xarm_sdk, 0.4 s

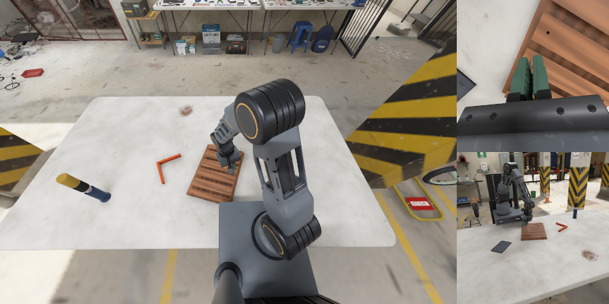R 353 137 84, -21 -23 -95, -33 93 -15, 6. Base. Camera 11 164 733, 55 -2 -83, -3 -100 0
arm.set_servo_cartesian([352.9, 136.6, 83.8, -171.0, -15.5, -163.0])
arm.set_gripper_position(55)
base.move(0.0, 0.0, 0.0)

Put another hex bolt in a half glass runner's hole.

arm.set_servo_cartesian([303.0, 211.8, 83.2, -172.9, 0.8, -170.1])
arm.set_gripper_position(1)
